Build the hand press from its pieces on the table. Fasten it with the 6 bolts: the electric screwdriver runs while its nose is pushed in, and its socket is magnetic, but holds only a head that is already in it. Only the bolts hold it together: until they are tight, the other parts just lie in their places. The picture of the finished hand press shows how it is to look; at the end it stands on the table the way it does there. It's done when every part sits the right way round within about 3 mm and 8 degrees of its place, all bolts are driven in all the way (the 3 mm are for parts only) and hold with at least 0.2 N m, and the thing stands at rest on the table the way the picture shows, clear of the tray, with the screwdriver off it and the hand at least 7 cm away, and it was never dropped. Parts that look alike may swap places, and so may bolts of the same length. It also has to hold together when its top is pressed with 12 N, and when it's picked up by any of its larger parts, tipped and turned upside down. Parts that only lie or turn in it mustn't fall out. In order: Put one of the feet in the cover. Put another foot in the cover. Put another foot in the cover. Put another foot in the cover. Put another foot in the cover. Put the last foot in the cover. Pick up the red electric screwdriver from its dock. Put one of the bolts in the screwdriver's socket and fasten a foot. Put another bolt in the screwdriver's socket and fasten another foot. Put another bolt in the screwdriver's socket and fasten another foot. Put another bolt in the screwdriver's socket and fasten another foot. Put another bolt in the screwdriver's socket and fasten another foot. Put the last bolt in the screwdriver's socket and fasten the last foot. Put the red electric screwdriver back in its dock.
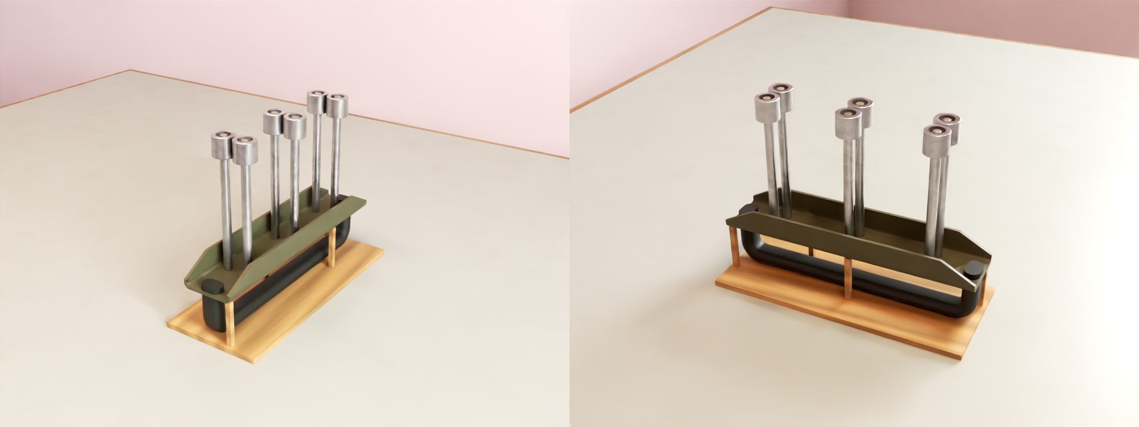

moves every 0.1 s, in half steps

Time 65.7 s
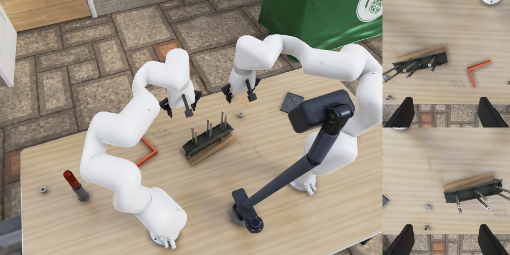C553 R549738466500600500406500466089e641678411 L489733444500600500406500466089e451678344

hold
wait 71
R502504506 L492500500
R505508512500502500500 L480502501
R507518520500514500500 L466510502500492500500
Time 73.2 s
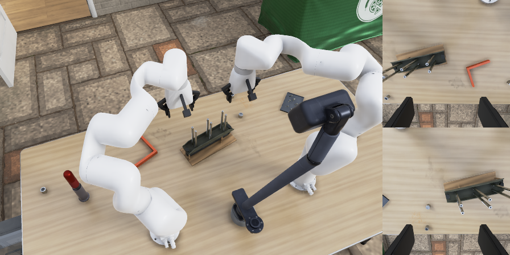C553 R550739467500600500405500467089e641678411 L486734444500600500406500465089e450679344

R509530526500530500500 L456518502500480500500
R514544533500550500500 L440530503500462500500
R516554539500566500460 L426538504500446500500
R516560541500580500460 L414546502500428500500
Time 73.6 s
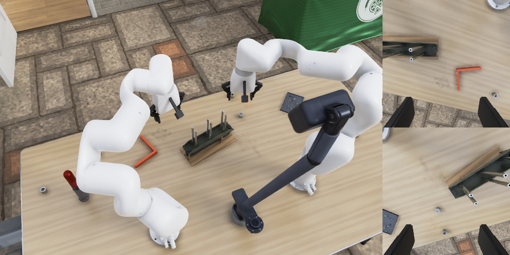C553 R553750475500600499400501508089e638677410 L472741444500600500423500437089e450679341

R516562539500588500460 L414548502500418500460
R514558537502590502460 L412550504500414500460
R514556533502588500463 L414550506500414500460
R512552533502586500500 L416550504502416500460
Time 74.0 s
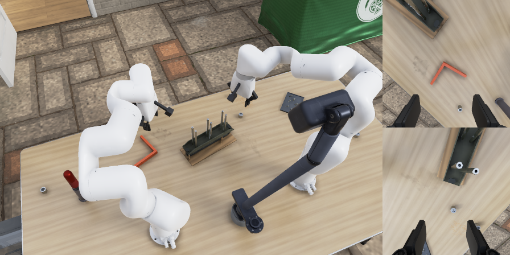C553 R555762483500600499428501569056e632676411 L453752445501600500478500402070e453679339

R510552534500586500500 L414554504500418502467
R512552531500586502500 L418552504500428502500
R512552531502588502500 L424548504502440500500
R512556533502590500500 L428542503502458500500
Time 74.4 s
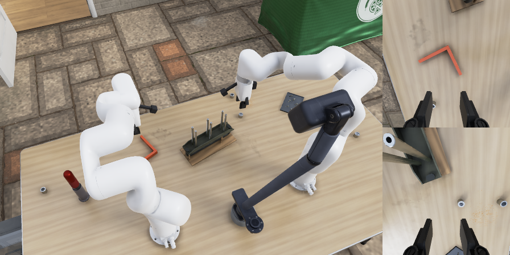C553 R558772489500600499478501598042e625676414 L437762446501600500525500403042e457677343

R512554531502586500500 L438538501500480502500
R514556533502588500500 L432542503500492502500
R514560533500588500500 L422550504
R512564533500584500500 L414556504
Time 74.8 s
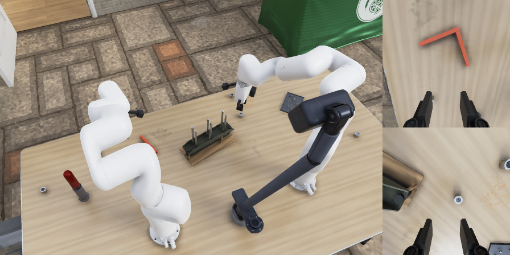C553 R561787498500600499550501587042e617677420 L420773446501600500535499406042e459676352

R514566535502582500500 L412558504
R511558529502566500500 L414558504
R509548524502550502500 L412560504
R505534516502528502500 L416556506
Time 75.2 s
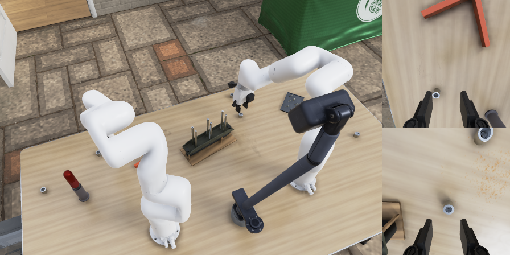C553 R563798504500600500583501556042e608679427 L401785447500600500535500406042e462678371

R504530508 L414560502e503532600
R500516502500502500500 L422560504
L432558503
R498500500 L448548502
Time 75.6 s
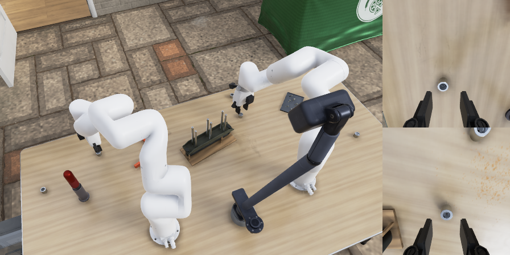C553 R563801504500600499585501553042e606680429 L384798447500600499535499406042e460686390

L470534503
L486520505
hold
hold
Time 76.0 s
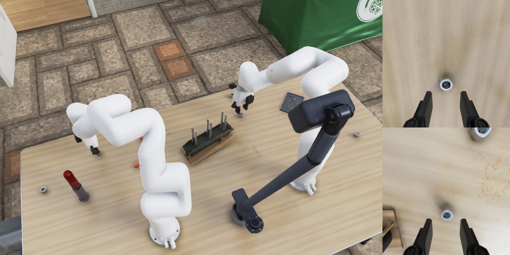C553 R563801504500600499584500554042e606680429 L381802448500600500535500406042e457689395

hold
hold
hold
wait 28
R500504500 L502504500
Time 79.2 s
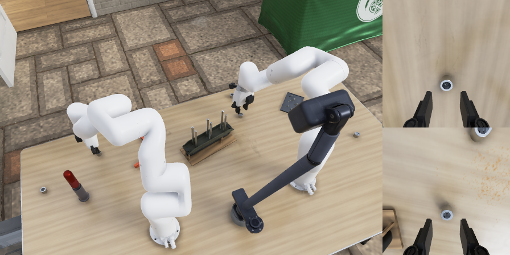C553 R563801504500600500584501554042e606680429 L381802448500600500534500406042e458689395

R502514500 L504514500
R502526498 L506524500
R502534500e476510509 L504532502
R502534500 L502532502
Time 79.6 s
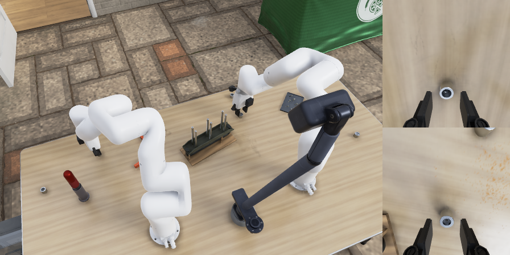C553 R563807504500600499584501554042e603682431 L382807448500600500535500406042e457690397

R502530500 L502530500
R500520500 L500518500
L498510500
hold
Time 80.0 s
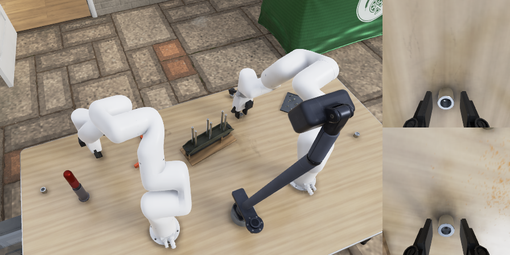C553 R563811504500600499584500554042e600683433 L382811448500600500534500406042e456692399

hold
R500500500502500500460 L500498500500500500460
R500500500502500500460 L500498500500500500460
R500500500500500500460 L500500500500500500460
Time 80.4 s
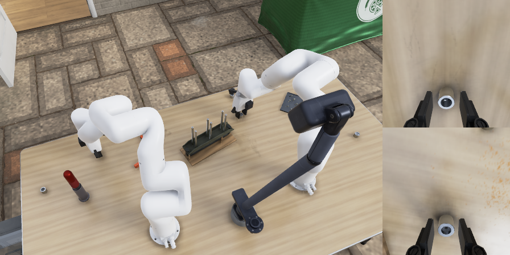C553 R564811504500600500584500554033e600683433 L382811448500600500534500406038e456692399

R500498500500500500463
L500500500500500500467
R500500500
hold
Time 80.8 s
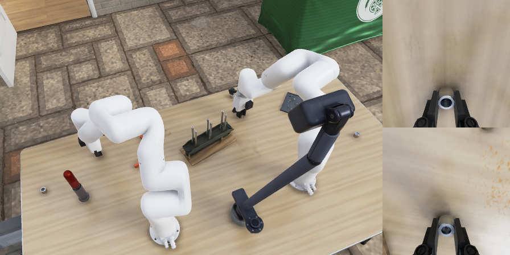C553 R564811504500600500584500554023e600683433 L382811448500600500534500406023e456692399

hold
hold
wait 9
R500498500
R500488500
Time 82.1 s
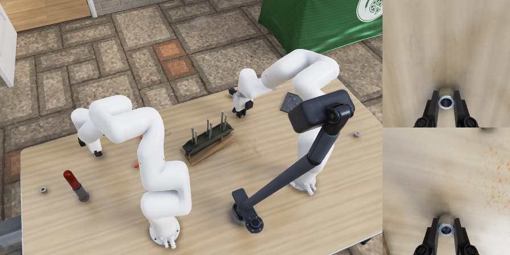C553 R563810504500600500584500554023e600683433 L382811448500600500534500406023e456692399

R500474500
R494452492
R485432481
R477418471
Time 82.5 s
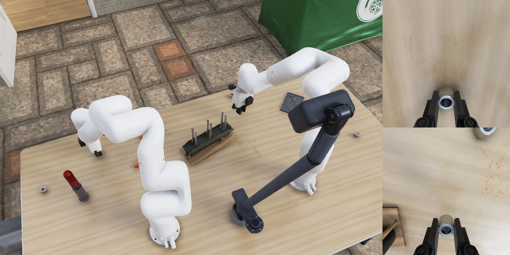C553 R561799501500600501584500554023e606680428 L382811448500600500534500406023e456692399

R474412463
R472408459
R470412459
R468412457
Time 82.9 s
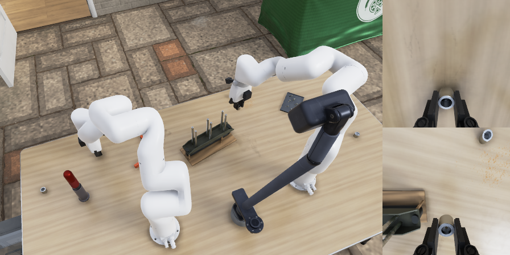C553 R555780493499600501584500554023e618676419 L382811448500600500534500406023e456692399

R468414455
R466414454
R464416452
R462418450
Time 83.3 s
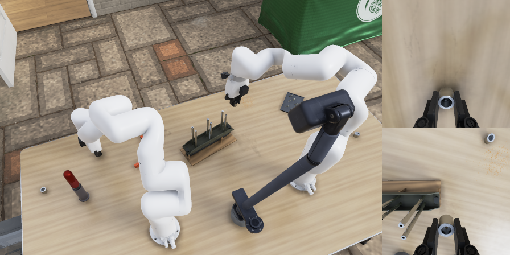C553 R549764484500600501584500554023e626676413 L382811448500600500534500406023e456692399

R460420450
R459436444
R459454442
R466490454
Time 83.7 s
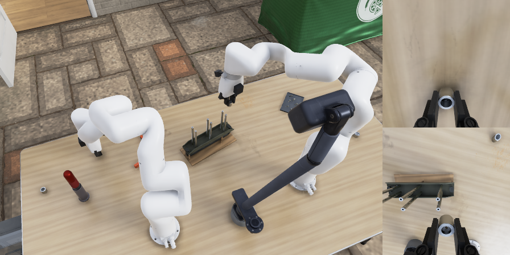C553 R540749471500600501584500554023e628676410 L382811448500600500534500406023e456692399

R477526471
R487540483
R494528494
R500518500
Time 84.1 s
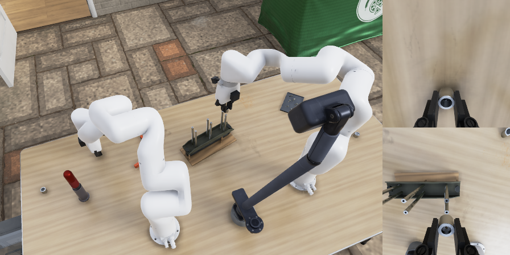C553 R537756468500600500584500554023e626676411 L382811448500600500534500406023e456692399

hold
hold
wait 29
R500502500
R500506500
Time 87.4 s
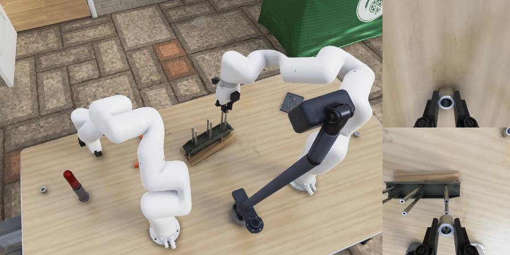C553 R538756468500600500584500554023e626676411 L382811448500600500534500406023e456692399

R500510500
R500512500
R502512500
R502512500
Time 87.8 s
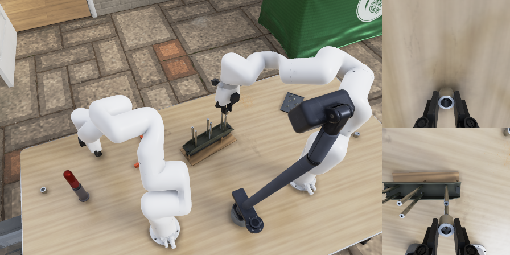C553 R538759468500600500584500554023e626676411 L382811448500600500534500406023e456692399

R500510500
R500510500
R500510500
R500510500
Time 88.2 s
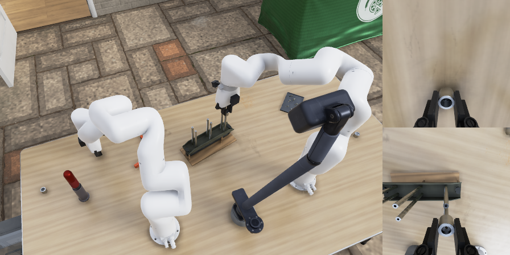C553 R538761468500600500584500554023e625676411 L382811448500600500534500406023e456692399

R500510500
R500510500
R500512500
R500510500
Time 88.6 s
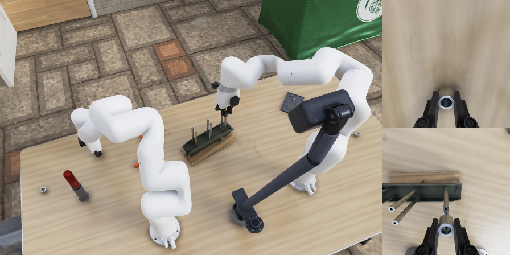C553 R538764468500600500584500554023e625676412 L382811448500600500534500406023e456692399

R500508500
R500506500
R500506500
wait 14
R500504500500500500515
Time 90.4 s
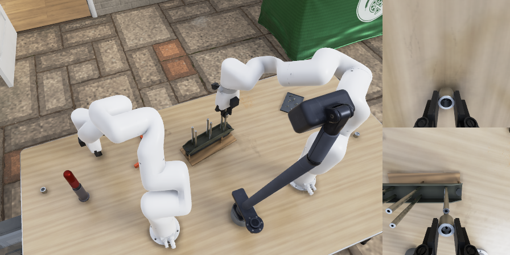C553 R538765468500600500584500554023e625676412 L382811448500600500534500406023e456692399

hold
hold
hold
hold
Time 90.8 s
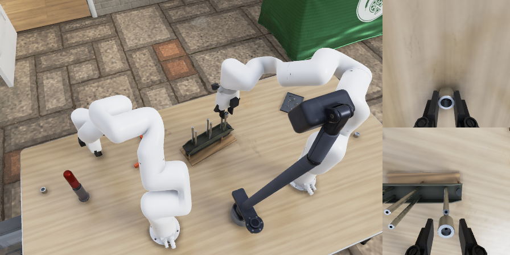C553 R538765468500600500584500554038e624676412 L382811448500600500534500406023e456692399

hold
R500498500 L500498500
R500486500 L500488500
R500474500 L502476500
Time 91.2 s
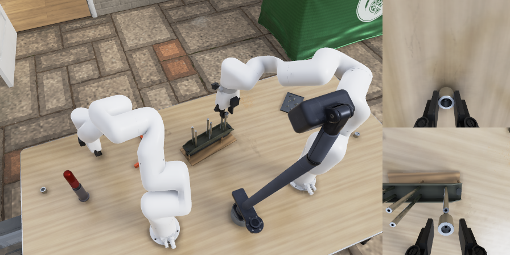C553 R538764468500600500584500554038e625676412 L382810448500600500534500406023e456692398

R498466506500494500500 L512468505502500498500e513486485
R497470512500488500500 L530468509502500494500
R493470526500470500500 L549464518505500484500
R490470539498448500504 L567460523509500474500
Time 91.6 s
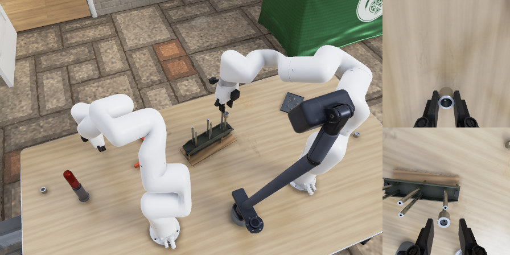C553 R537757472500600500574500568038e624676412 L390802451508600504535501406023e459688394

R485472553498428500500 L584460530512500461500
R481480559500416500500 L596462535516500451500
R481488557502416500500 L598464535519500445500
R481494553502422500500 L600462539521500441500
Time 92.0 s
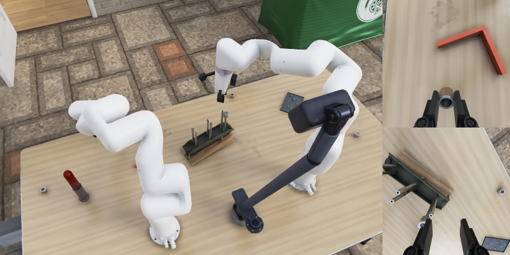C553 R533753484499600500523500597042e617676417 L410794458541590515535500406023e456685388

R482500541500438506500 L604464539521500437500e481510513
R485504531501454514500 L606462539523500435500
R483506529498460534500 L602464537525500435500
R477512525493460554500 L600464535525500435500
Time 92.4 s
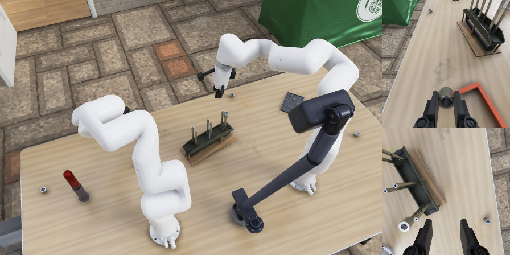C553 R528754490483598496486502599042e614677419 L433786466576559528534500406023e452688391

R481516529487464571500 L602464535523500437500
R479518523482468579500 L600464535521500439500
R479522519478480581500 L598466535519498443500
R481522515474492581500 L598470535518498449500e494526532
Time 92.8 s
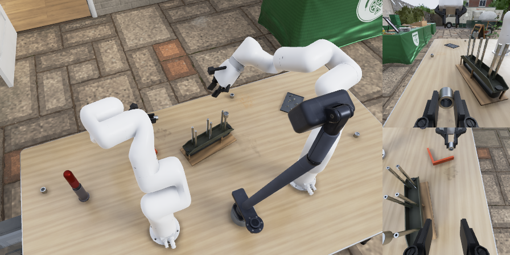C553 R523758495436573476465501594042e614677422 L454778474592519534535500406023e448692396

R481524511470500584500 L590472534516498461500
R478526509468502588500e439532571 L586476530511500471500
R480528507470502584500 L586476532505500484500
R484528507475502573500 L596476533
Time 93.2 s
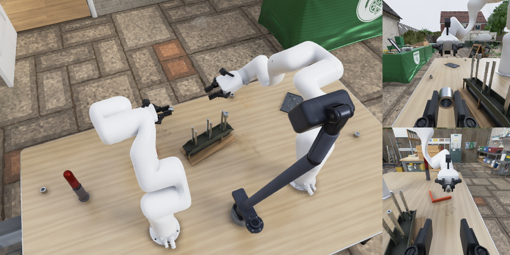C553 R519763497408519466465500594042e603683436 L473773481594500534534500406023e450694399

R488524505482502551500 L602474533
R492522500489502529500 L598478533500498500500
L596480533
R500508496496500504500 L590484530
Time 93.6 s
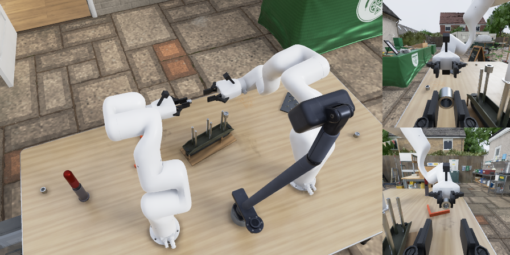C553 R518767497406500466466500594042e596691446 L494768489594500534534500406023e458691398

L563490521
R500504498 L543494514
L518498509
hold
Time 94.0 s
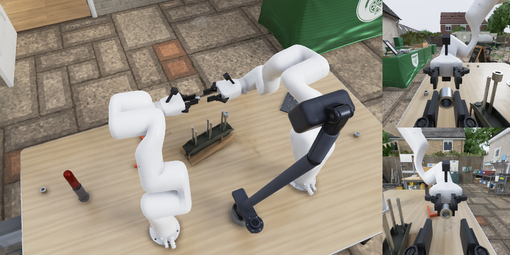C553 R518767497406500466466500594042e596691447 L502767491594500534534500406023e461691398

hold
hold
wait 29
R494500498
R484500495
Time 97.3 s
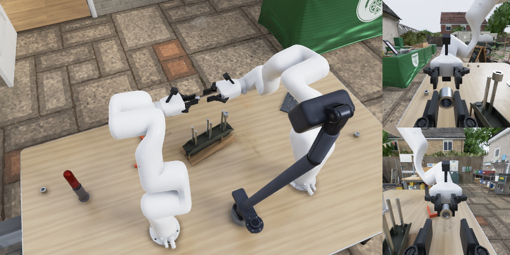C553 R517767497406500466466500594042e596691447 L502767491594500534534500406023e461691398

R471500489
R465500488
R467498490
R471498489
